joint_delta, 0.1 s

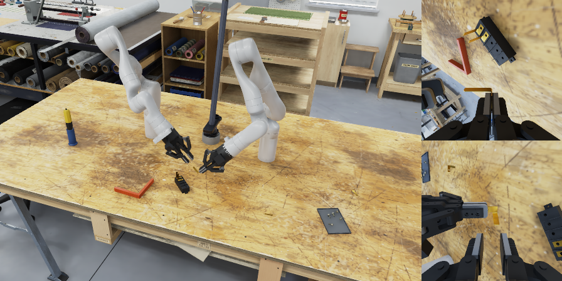R joints -9 40 -46 109 -27 24 13, 442 29 177, 0 67 -74, 26 -72 -65, 19. L joints 31 36 41 133 -95 66 -97, 449 111 138, 25 -68 -68, 11 72 -68, 1. Camera 1671 512 1078, -81 -25 -53, -31 95 3

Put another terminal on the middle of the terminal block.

R509510500501500482503500 L474507490515491529473499
